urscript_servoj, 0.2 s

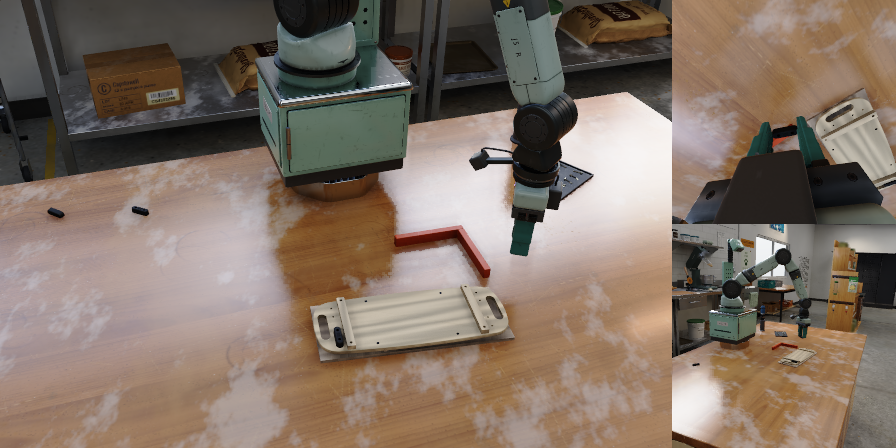R joints -28 50 2 106 -3 24 -25, 408 203 845, 0 0 -100, 84 -54 0, 36. Camera 1178 -361 1541, -77 24 -59, 30 95 0
servoj([-0.4937, 0.8675, 0.0321, 1.8510, -0.0526, 0.4229, -0.4371])
rq_move(157)

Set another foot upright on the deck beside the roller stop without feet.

servoj([-0.3887, 0.8795, 0.0740, 1.8416, -0.1401, 0.4258, -0.6090])
rq_move(178)
